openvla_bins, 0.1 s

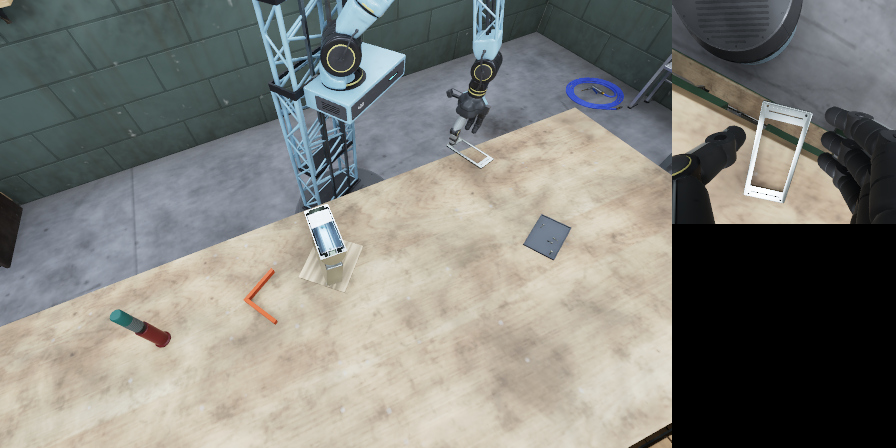R 493 -361 1291, 3 54 84, 67 -63 39, 87, tips 0 -56 176, 30 54 178, 0 54 178, -30 54 178. Base. Camera 970, -10 -56 -82

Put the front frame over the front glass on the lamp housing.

128 130 130 127 137 134 147 128 128 128 128 128 128 128 128 128 128 128 128 128 128 128
